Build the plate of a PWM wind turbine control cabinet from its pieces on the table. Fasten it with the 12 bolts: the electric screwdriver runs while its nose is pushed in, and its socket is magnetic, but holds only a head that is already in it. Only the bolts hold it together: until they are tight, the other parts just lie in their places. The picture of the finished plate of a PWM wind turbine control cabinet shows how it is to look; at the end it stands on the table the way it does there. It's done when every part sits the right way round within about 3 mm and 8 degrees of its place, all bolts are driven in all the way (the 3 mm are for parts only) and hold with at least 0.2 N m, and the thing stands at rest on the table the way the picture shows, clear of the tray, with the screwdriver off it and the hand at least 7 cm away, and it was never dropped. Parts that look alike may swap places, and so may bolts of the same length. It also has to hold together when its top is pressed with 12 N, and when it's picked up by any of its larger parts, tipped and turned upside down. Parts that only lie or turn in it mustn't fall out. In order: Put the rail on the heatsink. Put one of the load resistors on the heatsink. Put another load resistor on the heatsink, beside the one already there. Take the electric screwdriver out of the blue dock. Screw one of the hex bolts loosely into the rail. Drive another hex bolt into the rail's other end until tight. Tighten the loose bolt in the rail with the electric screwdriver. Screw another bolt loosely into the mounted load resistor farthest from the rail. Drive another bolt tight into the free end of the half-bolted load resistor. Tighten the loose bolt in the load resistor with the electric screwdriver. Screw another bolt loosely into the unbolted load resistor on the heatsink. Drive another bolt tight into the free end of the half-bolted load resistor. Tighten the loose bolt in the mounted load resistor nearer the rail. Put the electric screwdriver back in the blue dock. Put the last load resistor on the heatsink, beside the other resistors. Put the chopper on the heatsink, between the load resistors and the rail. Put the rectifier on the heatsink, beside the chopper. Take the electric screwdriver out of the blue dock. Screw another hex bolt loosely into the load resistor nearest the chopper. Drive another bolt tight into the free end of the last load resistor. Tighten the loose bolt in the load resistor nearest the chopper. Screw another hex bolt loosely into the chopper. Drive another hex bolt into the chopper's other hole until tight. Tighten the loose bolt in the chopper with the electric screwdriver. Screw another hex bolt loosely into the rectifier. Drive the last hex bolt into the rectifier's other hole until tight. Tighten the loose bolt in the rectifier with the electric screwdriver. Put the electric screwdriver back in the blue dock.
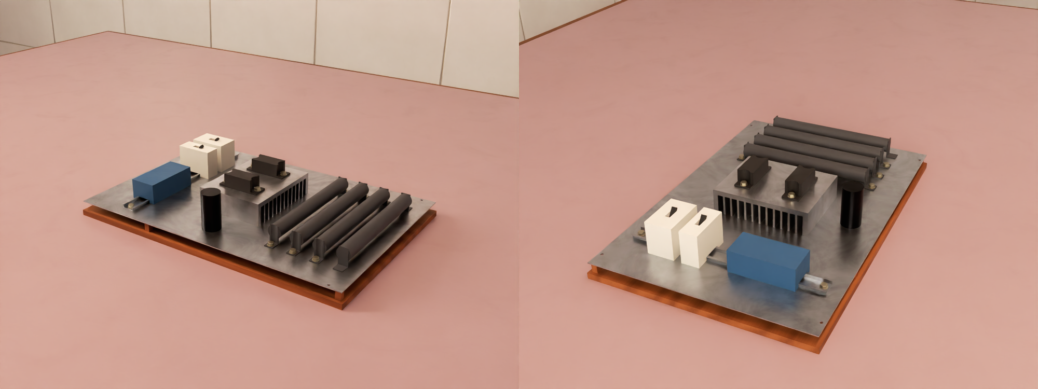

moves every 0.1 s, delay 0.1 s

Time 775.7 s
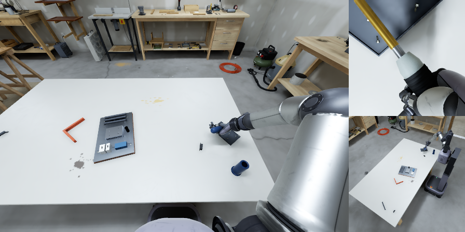C550 R556639351437527573484587454000t514556598i517560605m504532602r490543600e575545287 E500550

R510491507488521506500t501511494
R510491507488521507500
R510491507488521508500
R509491507490521509500t501513492r500501500
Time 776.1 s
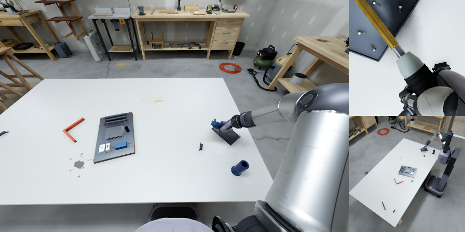C550 R560637354453533582467579449000t514554599i517560605m504532602r490543600e572542287 E500550

R509491508491521510500t501514491
R510492508493521511500
R510492508493521512500t501512493r500499500e508500496
R509492508494522513500
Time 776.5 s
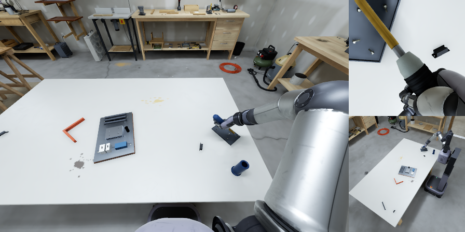C550 R564635357469538587447569451000t514555598i517560605m504532602r490544600e571542288 E500550

R509491507494521513500
R509492507494521513500t501513492
R509492508494521513500
R510492508494521513500
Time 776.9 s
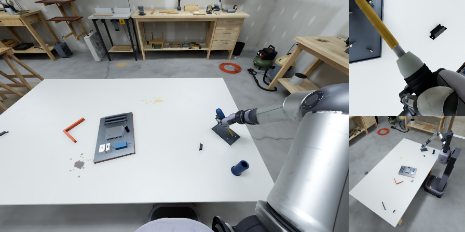C550 R568633360485540590427557462000t514554599i517560605m504532602r490543600e573542286 E500550

R510491509495521513500
R510491508495520512500
R508492506496516510500
R505494504497512507500
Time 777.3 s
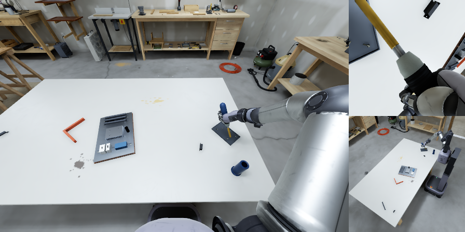C550 R572631363499545589413544478000t514555598i517560605m504532602r490543600e574542285 E500550

R503496502498508504500m501496497
hold
R500498500499502501500
R499498499m501496498
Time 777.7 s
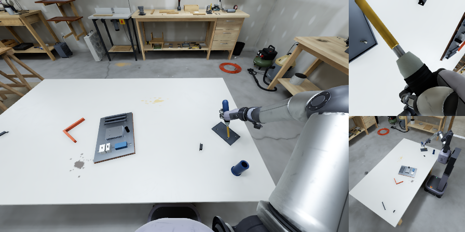C550 R574630364506547588408538487000t514555598i517560605m504531601r490543600e575542285 E500550

hold
hold
Rm501496497
hold
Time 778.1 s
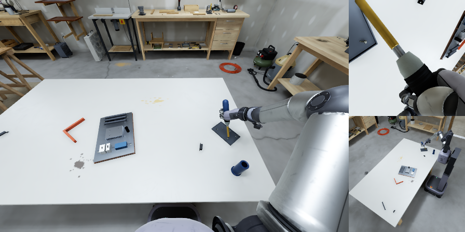C550 R574630364507547588408537487000t514555598i517560605m504531601r490543600e575542285 E500550

hold
R499498499m500497499
hold
hold
Rm500497498
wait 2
Rm500497499
Rm500498499
hold
Rm500497498
hold
R499498498
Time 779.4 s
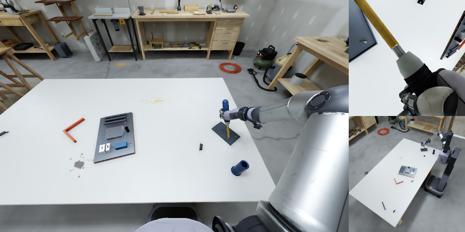C550 R574630364507547588408537487000t514555598i517560605m504532602r490543600e575542285 E500550

R499498496
R499498489
R499499479
R500499466
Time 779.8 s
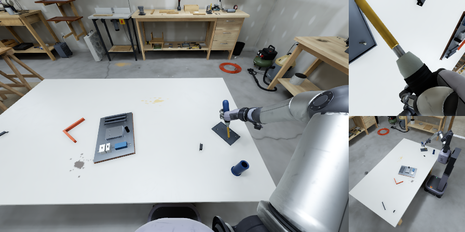C550 R574630362507547588408537487000t514555598i517560605m504532602r490543600e575541284 E500550

R500499453
R499499448
R498498452e516486470
R498498464
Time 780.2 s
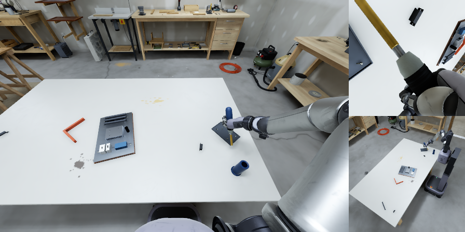C550 R574630349507547588408537487000t514555598i517560605m504532602r490543600e579537277 E500550

R498498477
hold
hold
hold
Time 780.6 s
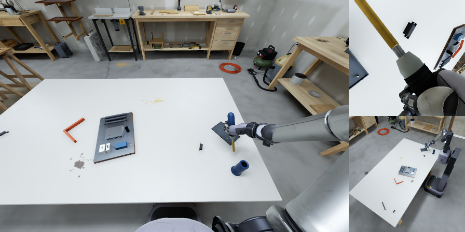C550 R574630342507547588408537487000t514555598i517560605m504532602r490543600e582534271 E500550

hold
hold
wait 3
B500503500
B500509500
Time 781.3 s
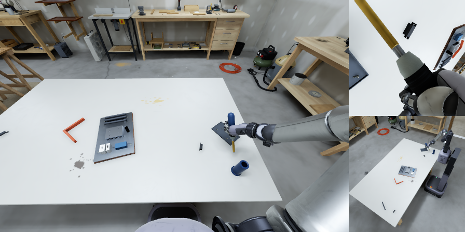C550 R574630342507547588408537487000t514555598i517560605m504532602r490543600e582534271 E500550

B500517500
Ri500492499 B500525500
B499533500
B499540500
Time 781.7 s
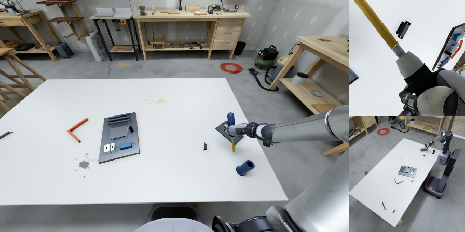C550 R573630342506547588408537487000t514555598i518561605m504532602r490543600e583534271 E500550

B499546501
B499552501
B499557500
B499562500
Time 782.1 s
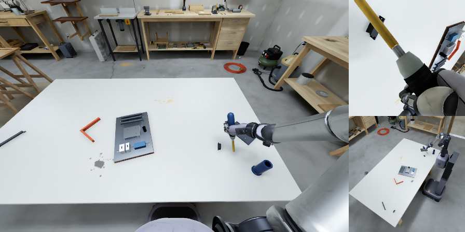C550 R573630342506547588408537487000t514555598i518560605m504532602r490543600e585534271 E500550

B499565500
B499568501
B499570501
B499571500
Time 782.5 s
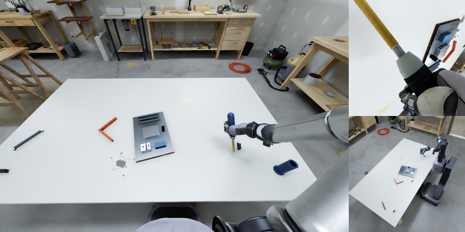C550 R574630342506547588408537487000t514555598i518560605m504532602r490543600e586534271 E500550

B499571500
B499571501
B499569501
B499566500
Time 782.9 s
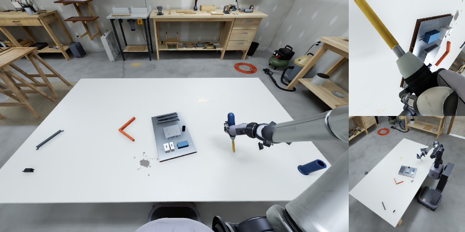C550 R574630342507547588408537487000t514555598i518560605m504532602r490543600e586534271 E500550

B499563500
B499559500
B499555500
B499549500
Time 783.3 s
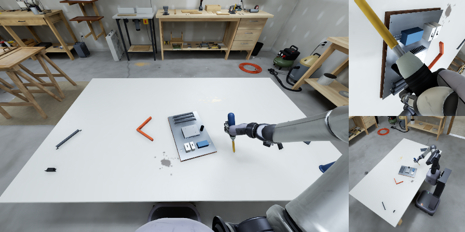C550 R574630341507547588408537487000t514555598i518560605m504532602r490543600e586534271 E500550

B500543501
B500536501
B499529500
B499521500
